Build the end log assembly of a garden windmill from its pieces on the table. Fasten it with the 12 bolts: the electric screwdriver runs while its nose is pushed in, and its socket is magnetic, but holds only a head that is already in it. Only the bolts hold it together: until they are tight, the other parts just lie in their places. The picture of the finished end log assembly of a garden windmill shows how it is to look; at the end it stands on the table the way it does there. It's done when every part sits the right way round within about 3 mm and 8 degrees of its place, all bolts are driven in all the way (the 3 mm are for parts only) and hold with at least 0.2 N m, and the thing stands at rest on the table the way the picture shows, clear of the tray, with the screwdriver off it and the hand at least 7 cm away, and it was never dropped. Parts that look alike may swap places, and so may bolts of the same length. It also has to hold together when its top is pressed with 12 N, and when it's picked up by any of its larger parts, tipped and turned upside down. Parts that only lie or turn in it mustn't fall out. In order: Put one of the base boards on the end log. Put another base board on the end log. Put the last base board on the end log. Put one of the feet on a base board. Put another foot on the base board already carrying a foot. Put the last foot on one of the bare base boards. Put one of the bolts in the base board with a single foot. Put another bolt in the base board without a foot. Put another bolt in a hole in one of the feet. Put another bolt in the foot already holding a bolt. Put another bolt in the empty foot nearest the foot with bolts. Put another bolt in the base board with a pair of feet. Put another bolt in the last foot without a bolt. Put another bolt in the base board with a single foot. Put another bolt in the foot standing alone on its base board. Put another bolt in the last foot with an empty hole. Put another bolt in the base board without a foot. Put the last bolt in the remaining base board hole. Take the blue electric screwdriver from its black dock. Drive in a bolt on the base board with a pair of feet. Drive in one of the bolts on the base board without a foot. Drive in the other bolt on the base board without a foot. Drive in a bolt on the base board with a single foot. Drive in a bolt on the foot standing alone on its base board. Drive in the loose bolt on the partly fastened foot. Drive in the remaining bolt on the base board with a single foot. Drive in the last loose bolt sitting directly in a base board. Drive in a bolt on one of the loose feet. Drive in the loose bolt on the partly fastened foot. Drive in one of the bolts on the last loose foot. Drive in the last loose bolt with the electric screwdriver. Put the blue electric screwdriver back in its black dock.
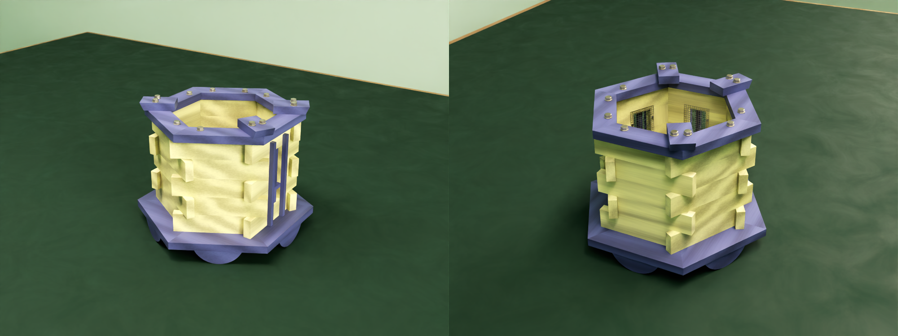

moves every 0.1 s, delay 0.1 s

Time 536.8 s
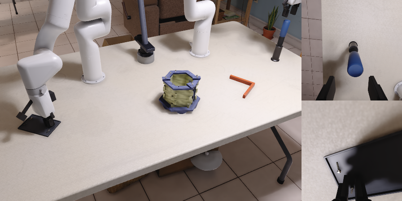C538 R392701460507599493423510562011e430569526 L681637606500600500414500449056e577565633

R501499499506500507500
R501499499
R499500500501500502500
hold
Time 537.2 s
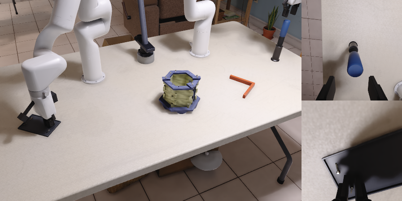C538 R392701460500600499422500563011e434570525 L681637606500600500414500449056e577565633

hold
hold
R500501500
R500502500
R500503500
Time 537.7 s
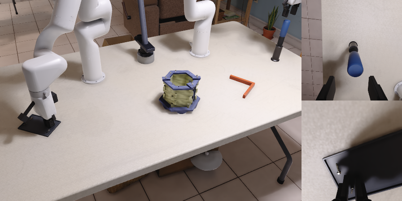C538 R392701460499600499422500563011e435571525 L681637606500600500414500449056e577565633

R500503500
R500500500
hold
hold
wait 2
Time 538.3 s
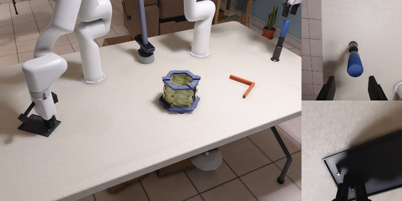C538 R392701460499600499422500563011e435571524 L681637606500600500414500449056e577565632

hold
R500500500500500500489
hold
hold
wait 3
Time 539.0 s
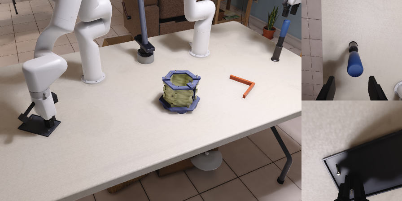C538 R392701460499600499422500563006e435571524 L681637606500600500414500449056e577565632

hold
hold
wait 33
R500497500
R501486499
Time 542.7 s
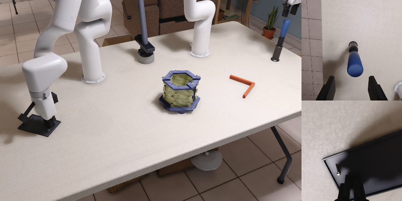C538 R392701460499600499422500563006e435571524 L681637606500600500414500449056e577565632

R505477497498499500500
R516476493495497500500
R528482490493496500500
R532488489492496501500
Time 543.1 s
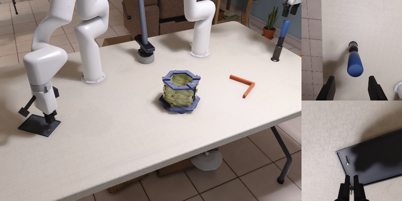C538 R397693458499600494420503560006e430567533 L681637606500600500414500449056e577565633

R531493490492496500500
R530495491492495500500
R538490486489494500500
R545489484487493500500
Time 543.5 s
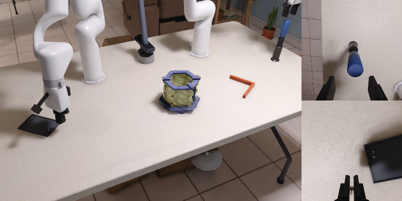C538 R410690453499598483417509555006e415565543 L681637606500600500414500449056e578565632

R548489485485493501500
R549488489485493501500
R550487495486493501500
R550486499486493502500
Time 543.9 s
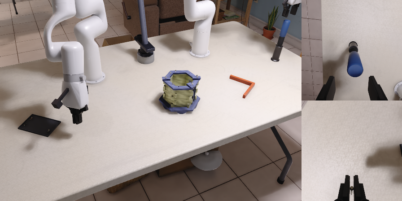C538 R429685448500593463412518544006e415565545 L681637606500600500414500449056e577565632

R548487506487493502500
R545488511488493502500
R543488513488494502500
R544487514488494504500
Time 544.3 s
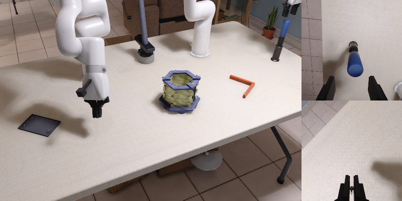C538 R449679451502584446408522531006e417564548 L681637606500600500414500449056e577565633

R547485516486495504500
R550484518485495505500
R550484517485495505500
R550484517485495505500
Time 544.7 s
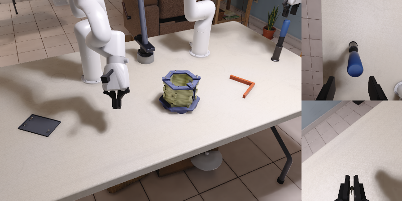C538 R468673458503572431404522519006e416564553 L681637606500600500414500449056e577565632

R547484519485495505500
R545484522485495506500
R541485525486496506500
R540485530485496506500
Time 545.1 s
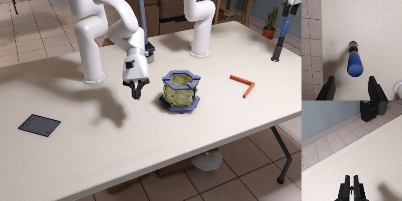C538 R487667466504557418402518508006e418564555 L681637606500600500414500449056e577565632

R536484534485497506500
R533485539485497506500
R531486543485498507500
R528487546484498507500
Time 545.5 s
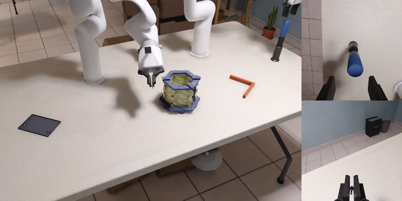C538 R501660480504539408401511500006e423564555 L681637606500600500414500449056e577565633

R525487545485498507500
R524488544486498506500
R521492538488499505500
R515501526491500504500
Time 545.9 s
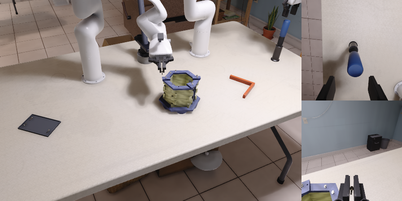C538 R511655499505520402400502495006e433565554 L681637606500600500414500449056e577565633

R508509514494500503500
R503515504
R501515501
R500510499
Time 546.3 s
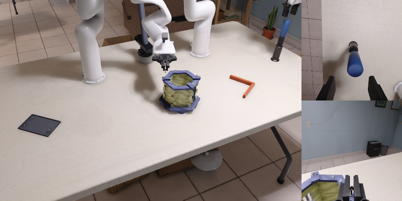C538 R514659504505513401400498495006e444567553 L681637606500600500414500449056e577565633

hold
hold
hold
hold
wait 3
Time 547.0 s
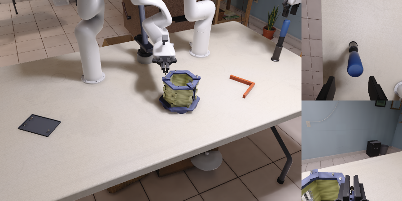C538 R514660504505514401400498495006e447568553 L681637606500600500414500449056e577565632

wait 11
R500502500500500501500
R501504500500500502500
R501505500500501502500
R501505500500501502500
R500505500
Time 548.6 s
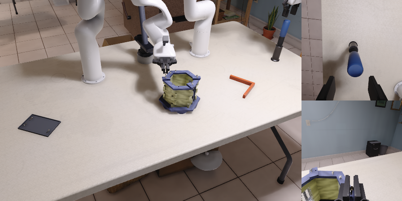C538 R515662504504514401400496495006e448569552 L681637606500600500414500449056e577565632

R500505500
R500504500
R501503500
R500500500
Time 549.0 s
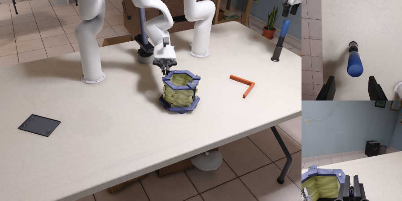C538 R515663504504513401400495496006e450569552 L681637606500600500414500449056e577565632

hold
hold
hold
hold
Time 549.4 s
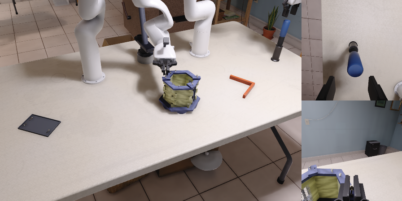C538 R515663504504514401400495495006e450569552 L681637606500600500414500449056e577565632

hold
hold
hold
hold
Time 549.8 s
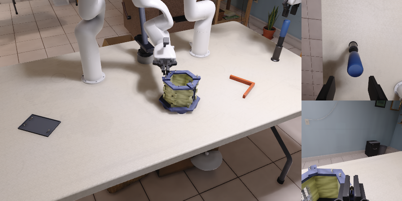C538 R515663504504514401400495495006e450569552 L681637606500600500414500449056e577565632

hold
hold
hold
hold
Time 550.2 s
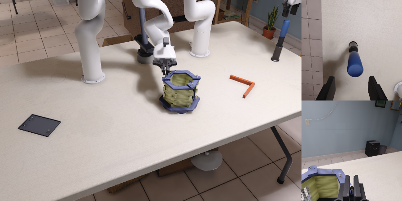C538 R515663504504514401400495495006e450569552 L681637606500600500414500449056e577565632

hold
hold
hold
hold
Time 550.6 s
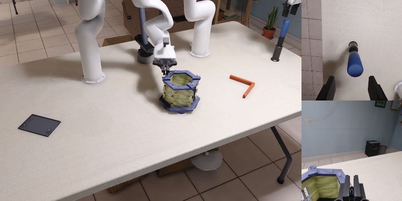C538 R515663504504514401400495495006e450569552 L681637606500600500414500449056e577565632

hold
hold
hold
hold
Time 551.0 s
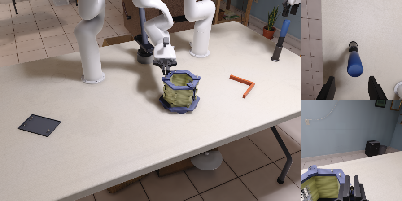C538 R515663504504514401400495495006e450569552 L681637606500600500414500449056e577565632

hold
hold
R500501501
hold
R501501502
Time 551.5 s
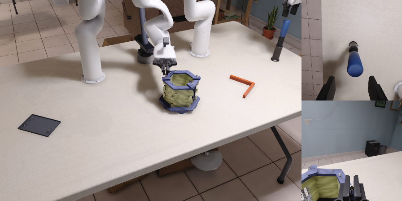C538 R515663504504514401400495496006e450569552 L681637606500600500414500449056e577565632

hold
hold
R500501500
hold
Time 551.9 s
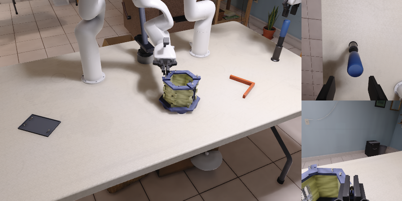C538 R515664504504514401400495496006e451570552 L681637606500600500414500449056e577565632

R500502500
hold
hold
R500501500
